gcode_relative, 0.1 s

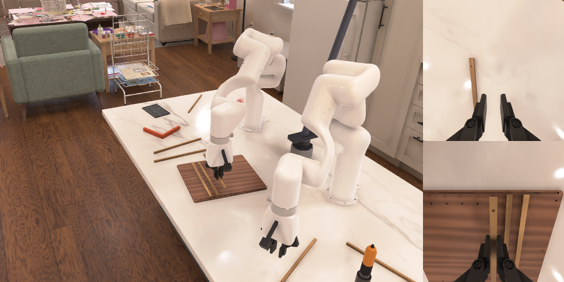R 467 55 825, 0 0 -100, 99 -15 0, 9. L 509 521 844, 0 0 -100, 44 -90 0, 22. Camera 1141 1252 1740, -41 -77 -49, -89 46 2

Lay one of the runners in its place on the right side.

T1 G91 G1 X-0.4 Y0.3 Z-1.1 A-0.2 B0.1 C-0.2 S0.0
